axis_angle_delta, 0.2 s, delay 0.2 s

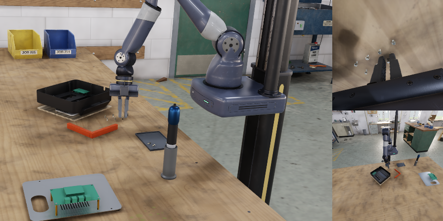R 453 -76 19, 7 24 -97, -96 27 0, 11. Base. Camera 1008 1575 664, -39 -86 -33, -92 38 8

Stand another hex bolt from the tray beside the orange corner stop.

position: 0.1 0.0 0.4; gripper: 2.1
base: 0.0 0.0 0.0
